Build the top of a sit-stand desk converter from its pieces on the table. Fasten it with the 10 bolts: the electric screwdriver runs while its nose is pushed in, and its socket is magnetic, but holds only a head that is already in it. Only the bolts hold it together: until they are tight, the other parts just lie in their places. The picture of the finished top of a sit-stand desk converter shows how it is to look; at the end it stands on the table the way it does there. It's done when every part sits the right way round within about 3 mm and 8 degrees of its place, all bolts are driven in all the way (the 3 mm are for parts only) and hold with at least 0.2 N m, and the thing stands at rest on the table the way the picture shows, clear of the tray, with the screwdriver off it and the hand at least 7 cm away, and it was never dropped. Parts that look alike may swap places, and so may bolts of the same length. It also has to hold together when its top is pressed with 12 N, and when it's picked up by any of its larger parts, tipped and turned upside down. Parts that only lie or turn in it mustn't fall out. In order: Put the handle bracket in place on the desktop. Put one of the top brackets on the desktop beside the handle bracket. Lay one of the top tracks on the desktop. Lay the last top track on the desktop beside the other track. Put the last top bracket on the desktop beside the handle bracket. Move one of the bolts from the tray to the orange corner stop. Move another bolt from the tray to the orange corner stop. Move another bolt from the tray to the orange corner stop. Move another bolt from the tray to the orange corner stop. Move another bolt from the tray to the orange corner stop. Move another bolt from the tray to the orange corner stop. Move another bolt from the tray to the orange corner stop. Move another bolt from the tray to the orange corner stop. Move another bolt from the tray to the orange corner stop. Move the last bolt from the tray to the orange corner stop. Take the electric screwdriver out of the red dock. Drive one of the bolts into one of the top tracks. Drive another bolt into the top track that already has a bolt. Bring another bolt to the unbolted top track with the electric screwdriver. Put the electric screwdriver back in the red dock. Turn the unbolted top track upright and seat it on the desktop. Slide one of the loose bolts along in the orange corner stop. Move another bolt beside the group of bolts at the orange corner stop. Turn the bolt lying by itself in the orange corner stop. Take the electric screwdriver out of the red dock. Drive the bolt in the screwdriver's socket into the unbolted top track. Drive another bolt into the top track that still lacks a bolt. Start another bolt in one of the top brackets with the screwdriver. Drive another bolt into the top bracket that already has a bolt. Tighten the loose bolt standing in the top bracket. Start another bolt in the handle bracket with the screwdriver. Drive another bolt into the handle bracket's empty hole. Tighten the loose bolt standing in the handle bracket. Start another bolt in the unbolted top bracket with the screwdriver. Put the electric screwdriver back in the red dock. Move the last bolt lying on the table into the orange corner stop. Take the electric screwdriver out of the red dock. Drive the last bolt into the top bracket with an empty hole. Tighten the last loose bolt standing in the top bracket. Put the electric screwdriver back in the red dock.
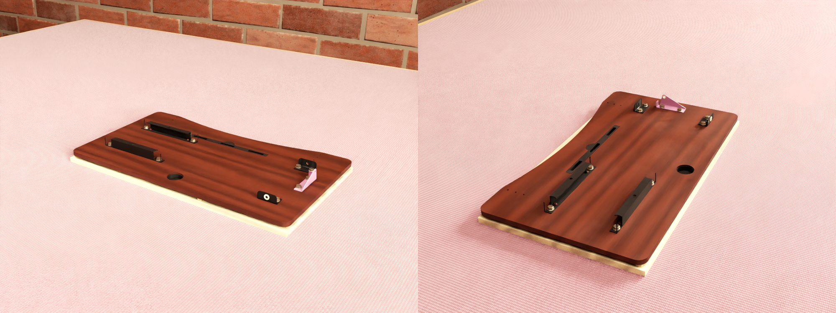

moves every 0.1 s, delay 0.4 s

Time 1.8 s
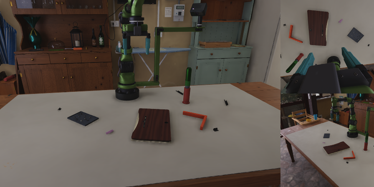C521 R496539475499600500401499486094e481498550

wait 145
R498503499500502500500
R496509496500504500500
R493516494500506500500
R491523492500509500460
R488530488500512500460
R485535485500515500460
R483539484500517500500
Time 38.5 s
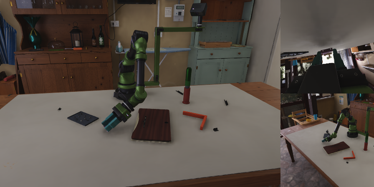C521 R457622447426554460548501412039e500524509

R500500500496492505500
R500500501497495503500
R500499501498497502500
R500499500
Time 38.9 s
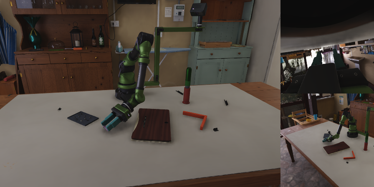C521 R457622447430541441564501423039e507526510

hold
hold
hold
hold
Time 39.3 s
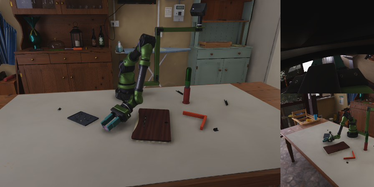C521 R457621448433535435570501428039e510529509

hold
hold
R500501500
R500505500
R500508500
R500508500
R500506500
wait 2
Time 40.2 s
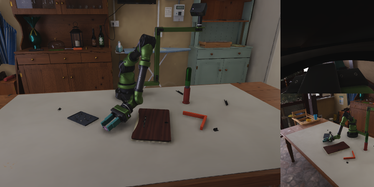C521 R457622448432535435570501428039e510530509

hold
hold
hold
hold
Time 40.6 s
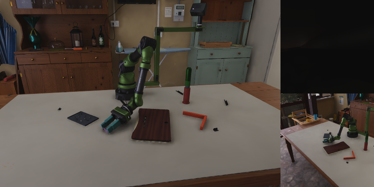C521 R457624447432534435569501428039e511532507

hold
hold
hold
R501501500501499500510
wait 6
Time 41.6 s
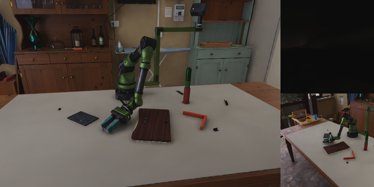C521 R457625447433535435570501428045e511532507

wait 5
R500499500
R500495500
R500490501
R500490500500502499500
R500492500501504499500
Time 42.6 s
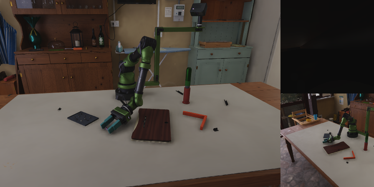C521 R457625447433535435570501429048e511532507

R501495500502507498500
R501498500502511497500
R501500500503514496500
R501501501504516495500
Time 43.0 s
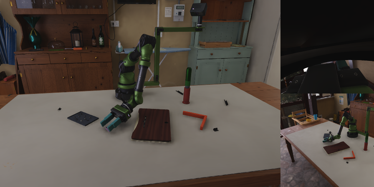C521 R457621448432535436569501428048e510529509

R501501501504517494500
R501501501503517494514
R500500501502517494500
R500501501502517494500
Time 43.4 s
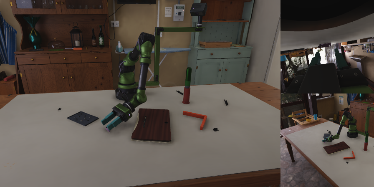C521 R457620447425540448557501418048e508527510

R501501501502517494500
R500500501502517493500
R501499501501517493500
R501499501500517494500
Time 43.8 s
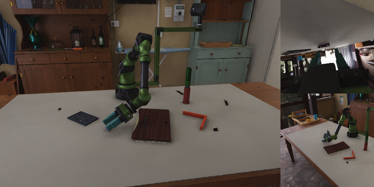C521 R458620448418549470535500406054e505527508

R501500501500517494500
R500500501500517493500
R500500501499517493500
R500500501499517494500
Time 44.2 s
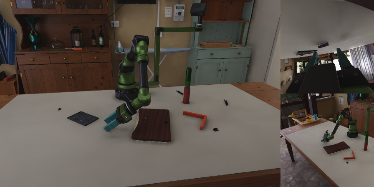C521 R458620448419558493509500400062e501529504

R501500501499517494500
R501500501498516494500
R500500501497516494500
R501501501497517494500
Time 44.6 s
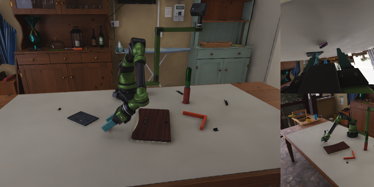C521 R458620448426566513483500402062e496533501

R501501500497517494500
R500500500496517494500
R500500501496517495500
R501500501496517495500
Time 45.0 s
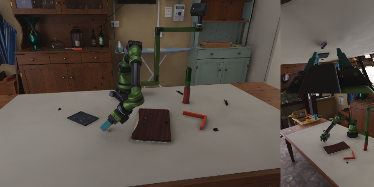C521 R458620449437573529458500409062e492536498

R501500501496517495500
R500500501495517495500
R500500501495517496500
R502500500494517497500
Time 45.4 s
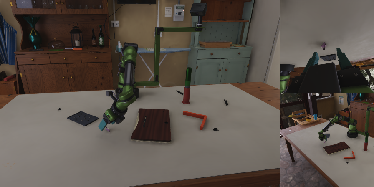C521 R458620449453579539436500423062e487538495

R502501500494517497500
R501501501494517497500
R500500501494517497500
R500500501494517497500
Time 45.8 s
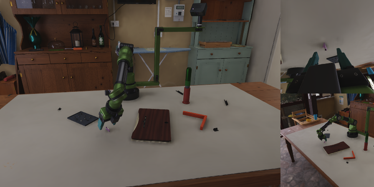C521 R459620450470585543418500443062e482538495

R501500501494517498500
R501500501494516499500
R500500501493516499500
R500500501493517499500
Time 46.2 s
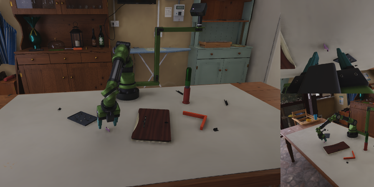C521 R459621450484590541406499466062e478536496

R501500501494517500500
R501500501494517500500
R501500501493517501500
R500500500493517501500
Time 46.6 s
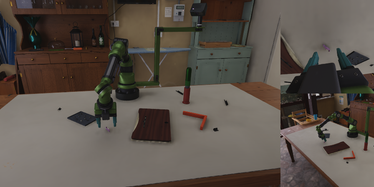C521 R460621450496594534400499491062e475531499

R501501500494517501500
R501500501494517502500
R501500501494517503500
R501501501494517503500
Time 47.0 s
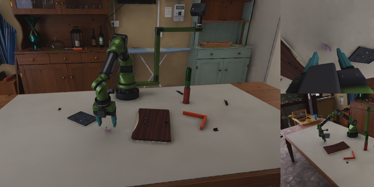C521 R460621451503597524402499518062e474526503

R501501500494516503500
R501500500494516503500
R501500501495517504500
R501501502495516504500
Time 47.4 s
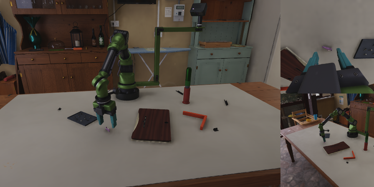C521 R460621451505599513410499543062e475522506

R501500501496514504500
R501500500497512503500
R500500500498509502500
R500500501499506502500
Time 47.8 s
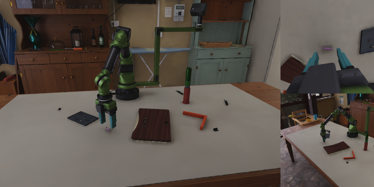C521 R461621451502600504424499565062e479519509

R500500501499503501500
hold
hold
hold
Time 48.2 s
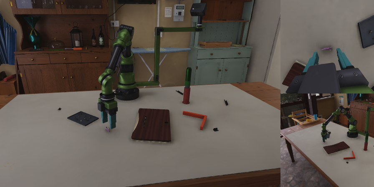C521 R461621451498600498437500578062e482517511

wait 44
R500501500500500500485
R501505500500499500500
R502509500500498500500
R502510501
R502509501500499501500
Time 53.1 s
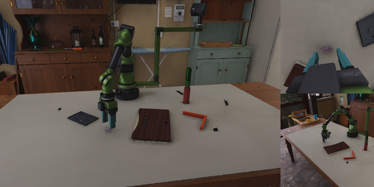C521 R461621452497600498439500579062e483517512

R501507500
R500506500500499500500
R500506500
R500505500
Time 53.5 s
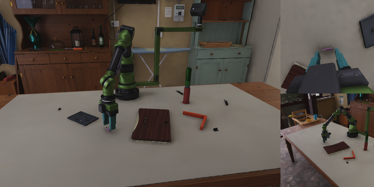C521 R462624452497600497437500578047e483518510

R500503500
R500501500500500500488
hold
hold
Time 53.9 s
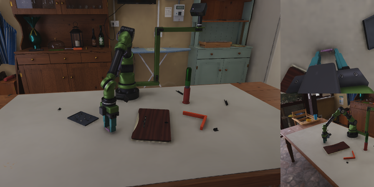C521 R462627452496600498436500577047e483519509

hold
hold
hold
hold
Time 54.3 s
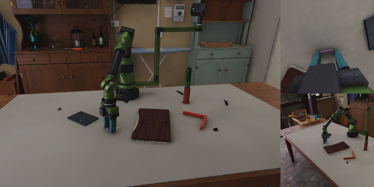C521 R462628452497600498437500577047e483520509

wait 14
R500499500
R500496499
R500492500501500499500
R502491502502499497500
R504491504504498495500
R505492507507497493500
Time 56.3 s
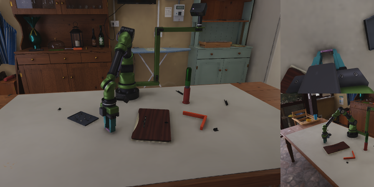C521 R462628452497600498437500577038e483520509

R506494510509496491500
R507495512510496489500
R508495513511496488500
R509496514512495487500
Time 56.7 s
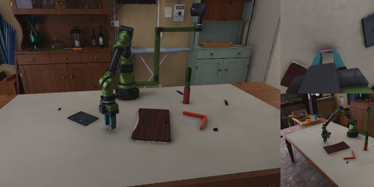C521 R463624453502600502435500576038e482518510

R509497514513495487500
R508497513513495488500
R507498513513495488500
R507498514513495488500
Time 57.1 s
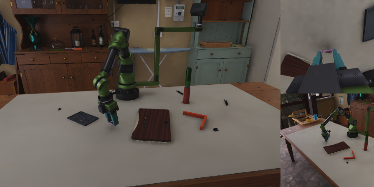C521 R467622459518597518430500572038e476520508

R507498514514495489500
R507498513514495489500
R507499513514495489500
R507500513514495490500
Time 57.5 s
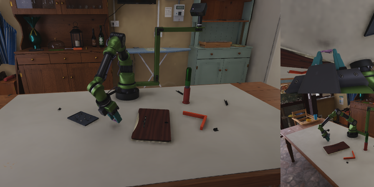C521 R470621465534586538425500566038e471526504

R507501512514495490500
R506502512514495490500
R505502512514496491500
R504503510512496493500
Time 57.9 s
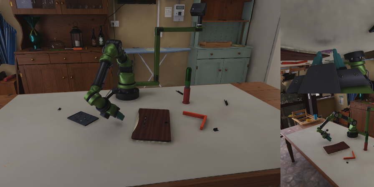C521 R473620470543569558420500560038e466534498

R503504508510496494500
R502505506507498496500
R502505504504499498500
hold
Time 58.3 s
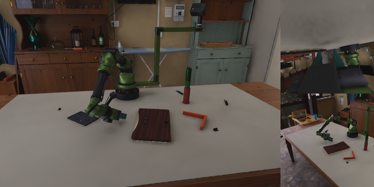C521 R476621476547549573416500554038e462544494

hold
hold
hold
hold
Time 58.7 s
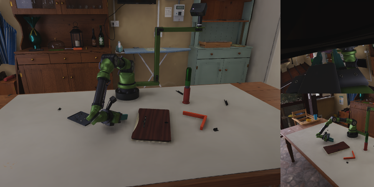C521 R477623478547540579414500551038e461551492

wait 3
R500503500
R500507500
R500508500
R500506500500500499500
R500503500
R500503500
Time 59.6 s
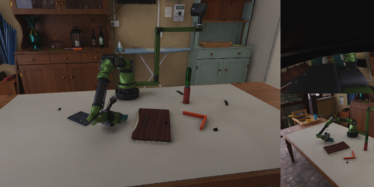C521 R477624478547540579414500551038e461551492

hold
hold
hold
hold
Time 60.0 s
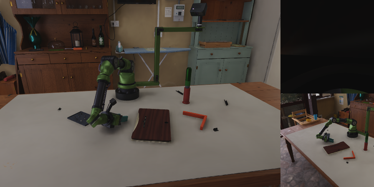C521 R477625478547539579414500551038e461553491

hold
hold
hold
R500502500
R500501500499500500510
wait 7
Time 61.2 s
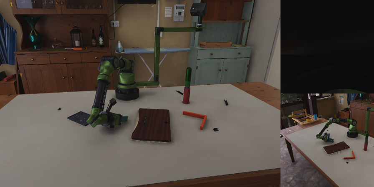C521 R477625478547539579414500551043e461553491

hold
hold
hold
Re495500501
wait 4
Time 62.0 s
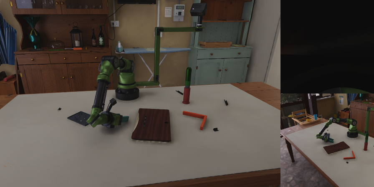C521 R477625478547539579414500551048e461553491

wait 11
R499496501
R499491501
R499488500499498501500
R500488500498496501500
R501491499496494502500
R500495499494491503496
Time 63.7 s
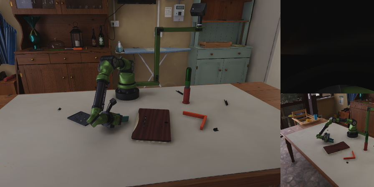C521 R477625478547539579414500551048e459552491

R499496500492488504500
R499496500491486504500
R499497500490486503500
R500498500489486503500
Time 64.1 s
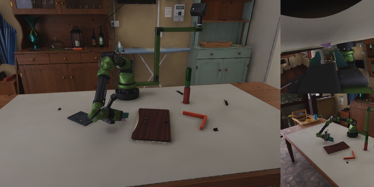C521 R477620478542543580411500546048e461548493

R500499500489485503500
R500499499489485502500
R500499499489485501500
R500499500489485500500
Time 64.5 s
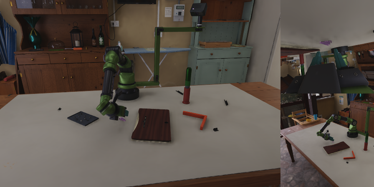C521 R476618478523556580404500528044e467541495

R500500500489485500500
R500500500489486499500
R500499500489486498500
R499499500489485498500
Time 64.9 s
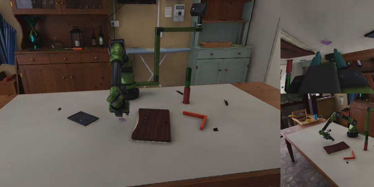C521 R476618477504569572400500505044e472532499

R499499500490485498500
R500500499490486497500
R501500500490486496500
R500500501490485496500
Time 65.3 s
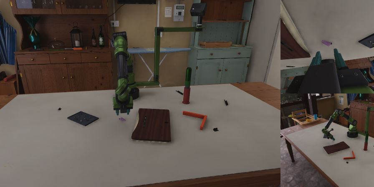C521 R476618477490580559401500483044e475524505

R500500500490485495500
R500501499490486494500
R500501499491486494500
R500501500491485494500
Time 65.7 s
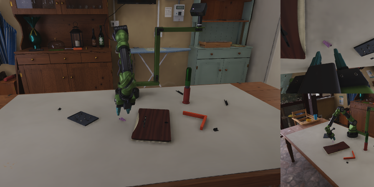C521 R476618477483589542408500461044e476517512

R499501500492485493500
R499501500492485492500
R500502499492486492500
R500503499493486492500
